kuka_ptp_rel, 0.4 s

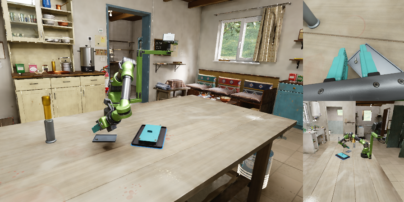R joints 11 54 -19 79 -55 108 -73, 306 -257 68, -77 -25 -59, -31 95 0, 27. Camera 1120 -569 438, -76 60 -25, 61 79 3

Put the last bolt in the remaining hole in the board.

PTP_REL {A1 0.67, A2 2.55, A3 0.08, A4 -1.34, A5 0.48, A6 0.16, A7 0.65}
